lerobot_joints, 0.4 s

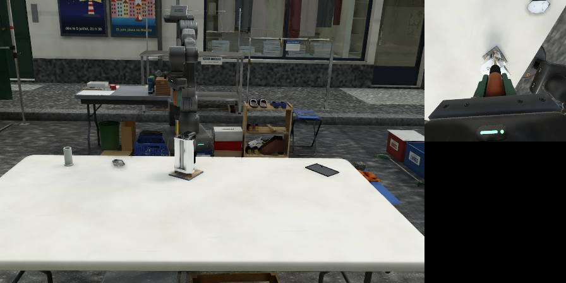R joints 9 21 77 0 83 67, 501 -136 1126, 0 1 -100, -97 -24 0, 29. Torso joints 445. Base. Camera 2268 -432 1518, -92 25 -31, 25 97 2
{"j1.pos": 9.0, "j2.pos": 20.7, "j3.pos": 76.7, "j4.pos": 0.0, "j5.pos": 82.5, "j6.pos": 67.1, "grip.pos": 27, "t1.pos": 445.0, "forward.pos": 0.0, "left.pos": 0.0, "turn_left.pos": 0.0}

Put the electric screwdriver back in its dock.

{"j1.pos": 9.8, "j2.pos": 19.6, "j3.pos": 73.0, "j4.pos": 0.1, "j5.pos": 87.3, "j6.pos": 66.3, "grip.pos": 0, "t1.pos": 445.1, "forward.pos": 0.0, "left.pos": -0.1, "turn_left.pos": 0.0}
